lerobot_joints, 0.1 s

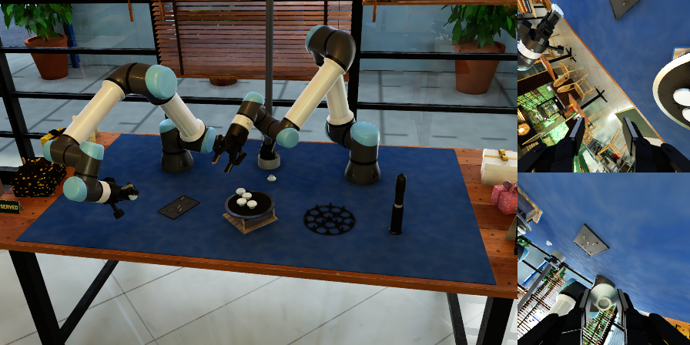R joints -16 36 77 56 90 -38, 543 -423 900, -80 23 -56, 11 -85 -51, 36. L joints 48 15 118 185 111 -101, 456 -83 1007, 76 -30 -58, -32 61 -72, 53. Camera 2000 385 1867, -85 -19 -49, -19 98 -4
{"right_j1.pos": -16.3, "right_j2.pos": 35.7, "right_j3.pos": 77.0, "right_j4.pos": 56.5, "right_j5.pos": 90.2, "right_j6.pos": -38.0, "right_grip.pos": 42, "left_j1.pos": 47.7, "left_j2.pos": 15.0, "left_j3.pos": 117.9, "left_j4.pos": 184.9, "left_j5.pos": 111.3, "left_j6.pos": -100.8, "left_grip.pos": 62}

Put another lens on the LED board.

{"right_j1.pos": -13.1, "right_j2.pos": 41.1, "right_j3.pos": 70.3, "right_j4.pos": 45.2, "right_j5.pos": 85.8, "right_j6.pos": -35.3, "right_grip.pos": 23, "left_j1.pos": 46.7, "left_j2.pos": 18.0, "left_j3.pos": 118.5, "left_j4.pos": 196.9, "left_j5.pos": 110.0, "left_j6.pos": -108.1, "left_grip.pos": 62}
